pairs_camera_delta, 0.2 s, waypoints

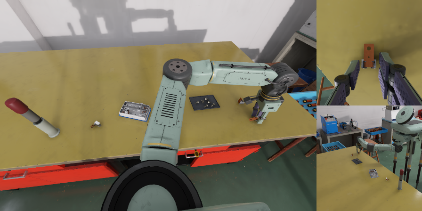R 490 56 608, 27 65 71, 19 -76 62, 31. Base. Camera 539, 0 -63 -77

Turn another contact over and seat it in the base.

position x=+0 y=+2 z=+2 | base forward=+0 left=+0 turn_left=+0.0
